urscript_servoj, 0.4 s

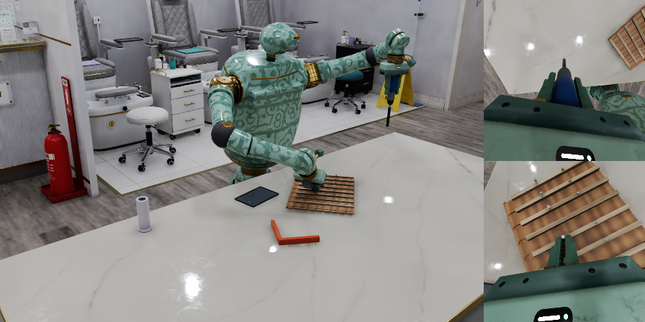R joints 86 38 -95 87 -80 69 -100, 489 -86 31, -26 61 -75, 91 41 2, 6. L joints 131 64 -92 101 164 -143 77, 465 359 333, 0 0 -100, -33 -94 0, 34. Torso joints 236. Base. Camera 1645 -1312 816, -74 56 -38, 60 80 0
servoj([1.4955, 0.6630, -1.6661, 1.5262, -1.3920, 1.2034, -1.7438]) # right
rq_move(241) # right
servoj([2.2839, 1.1139, -1.5997, 1.7561, 2.8605, -2.5023, 1.3405]) # left
rq_move(176) # left
set_torso([0.236])
set_base([0.000, 0.000, 0.0000])

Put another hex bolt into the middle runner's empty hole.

servoj([1.4930, 0.6603, -1.6667, 1.5216, -1.3931, 1.2016, -1.7455]) # right
rq_move(255) # right
servoj([2.2865, 1.1123, -1.6012, 1.7544, 2.8633, -2.5043, 1.3424]) # left
rq_move(255) # left
set_base([0.000, 0.000, 0.0004])
